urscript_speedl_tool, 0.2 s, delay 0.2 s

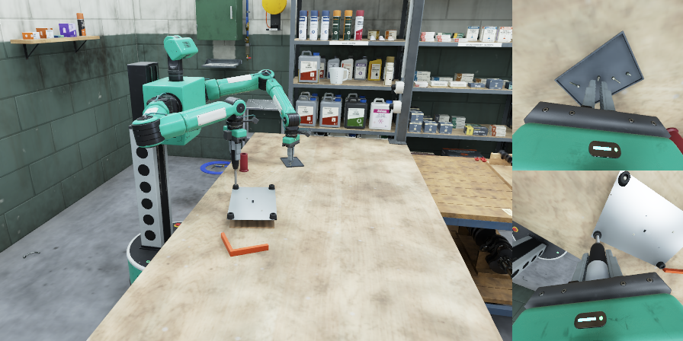R -87 532 1615, 0 100 0, 57 0 -82, 31. L 187 695 2079, 0 100 0, -56 0 -83, 9. Base. Camera 720, 0 35 94, 100 0 0

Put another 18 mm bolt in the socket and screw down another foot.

speedl(in_tool([0.001, 0.000, 0.004, 0.00, 0.00, 0.00]), a=5) # right
rq_move(207) # right
speedl(in_tool([0.000, 0.000, 0.000, 0.00, 0.00, 0.00]), a=5) # left
rq_move(233) # left
set_base([0.000, 0.000, 0.00])
